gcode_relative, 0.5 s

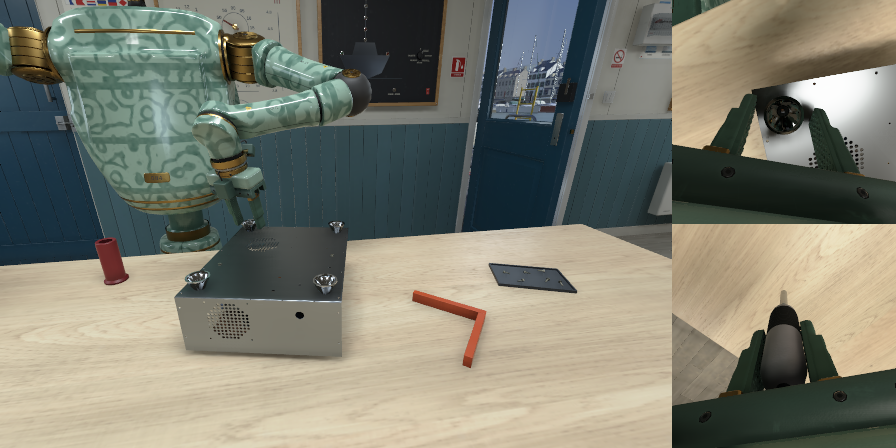R 429 -244 331, 1 0 -100, 54 84 0, 31. L 302 231 129, -19 15 -97, 57 82 2, 52. Base. Camera 979 330 364, -93 13 -35, 15 99 -1

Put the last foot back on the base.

T1 G91 G1 X0.0 Y0.0 Z0.0 A0.0 B0.0 C0.0 S0.3
T2 G91 G1 X0.2 Y0.4 Z24.0
